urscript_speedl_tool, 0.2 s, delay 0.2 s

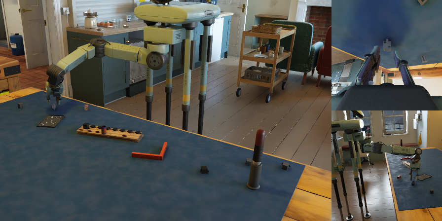R -625 652 1748, -29 82 50, -87 0 -50, 35. Base. Camera 707, 1 37 93, 100 -2 0

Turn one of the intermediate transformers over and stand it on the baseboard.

speedl(in_tool([-0.028, 0.001, -0.005, -0.03, 1.41, 0.00]), a=5)
rq_move(182)
set_base([0.000, 0.000, 0.00])
